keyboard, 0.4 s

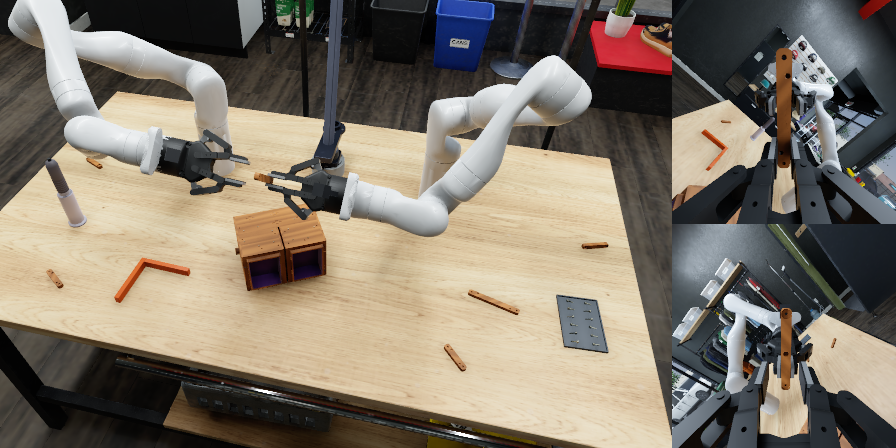R -192 672 823, 97 9 -22, -21 71 -67, 34. L -108 703 826, -97 -8 22, 21 -72 66, 13. Camera 1046, 1 70 71, 100 -1 0

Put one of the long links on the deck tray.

R> d16 f2 s6 x1 L> x13
